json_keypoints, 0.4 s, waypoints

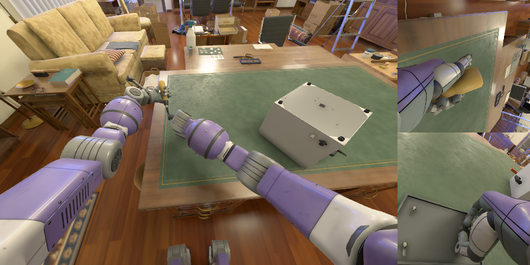R 553 -49 -1, 0 1 -100, 58 -81 -1, 5, tips 18 33 107, 18 61 108, 7 43 74, -10 40 66. L 768 74 150, 52 -84 13, -45 -14 88, 0, tips 66 -95 79, 21 -31 78, 5 -27 63, -11 -27 54. Base. Head -5 53. Camera 161 -7 547, 61 -5 -79, -9 -100 0
{"right": {"points": [553.5, -50.1, 119.2, 546.2, -39.3, -0.7, 560.7, -59.4, -0.8], "thumb": [17.7, 32.6, 106.8], "index": [17.9, 61.2, 108.0], "middle": [6.7, 43.4, 73.8], "ring": [-9.8, 40.5, 66.3]}, "left": {"points": [705.5, 175.3, 134.6, 763.4, 72.5, 158.6, 772.4, 75.4, 140.9], "thumb": [66.0, -95.2, 78.9], "index": [20.9, -31.2, 78.4], "middle": [4.7, -26.9, 63.4], "ring": [-11.1, -27.1, 54.3]}, "base": [0.0, 0.0, 0.000], "head": [-0.088, 0.917]}

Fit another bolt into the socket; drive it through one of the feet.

{"right": {"points": [552.5, -49.9, 117.9, 546.4, -41.2, -2.0, 558.1, -57.4, -2.1], "thumb": [17.7, 37.1, 105.8], "index": [18.4, 56.5, 107.8], "middle": [6.6, 43.7, 73.8], "ring": [-9.8, 40.5, 66.4]}, "left": {"points": [705.5, 175.6, 135.8, 763.5, 72.7, 159.2, 772.4, 75.6, 141.5], "thumb": [64.2, -95.4, 80.1], "index": [21.3, -31.5, 72.6], "middle": [4.8, -29.1, 61.2], "ring": [-11.2, -29.2, 50.7]}, "base": [0.0, -0.1, 0.000]}
